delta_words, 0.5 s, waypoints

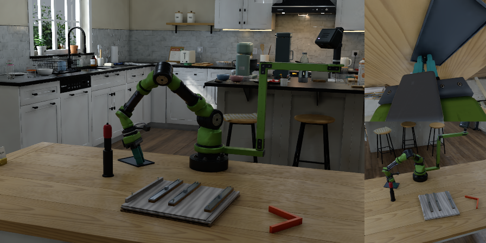R -176 548 2026, 34 94 -8, 25 0 97, 12. Camera 1327, 0 18 98, 100 -2 0

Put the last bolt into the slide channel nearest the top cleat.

R up 13 tipright 1
